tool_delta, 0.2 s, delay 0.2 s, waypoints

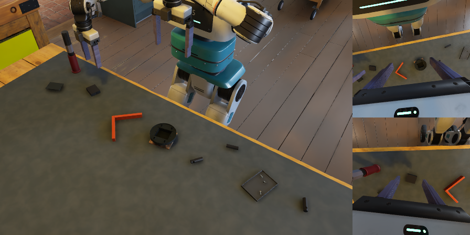R -382 774 1104, 0 100 0, 71 0 -71, 78. L -14 588 927, 0 100 0, 80 0 -61, 128. Base. Camera 930, 0 72 69, 100 0 0

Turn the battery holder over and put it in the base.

R470502575500499512500 L499501500 B500500500
